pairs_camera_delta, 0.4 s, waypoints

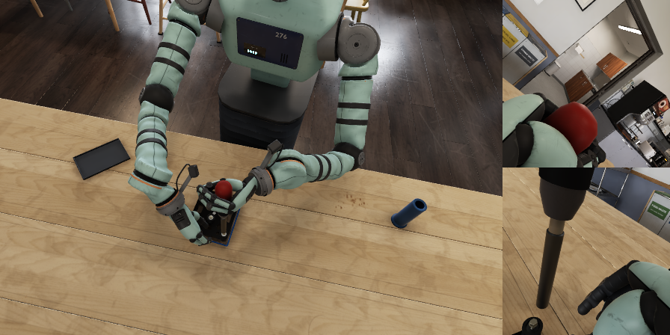R -111 161 717, 35 38 86, 32 81 -49, 15, tips 13 20 105, 13 58 105, 6 37 62. L -99 45 569, -97 -21 -11, 13 -86 50, 0, tips 12 -39 101, 17 -36 102, 4 -38 102. Base. Camera 1554, 7 -54 -84

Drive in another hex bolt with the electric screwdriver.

R: position x=+17 y=+10 z=+29 grip=-1 thumb thumb_x=+0 thumb_y=+0 thumb_z=-1 index index_x=+0 index_y=+0 index_z=+0 middle middle_x=+0 middle_y=+0 middle_z=+0 | L: position x=-2 y=+3 z=+7 rotation rx=+1.1 ry=+0.6 rz=-0.3 thumb thumb_x=+10 thumb_y=-22 thumb_z=-11 index index_x=-3 index_y=+27 index_z=-21 middle middle_x=+0 middle_y=+7 middle_z=-4 | base forward=+0 left=+0 turn_left=+0.0
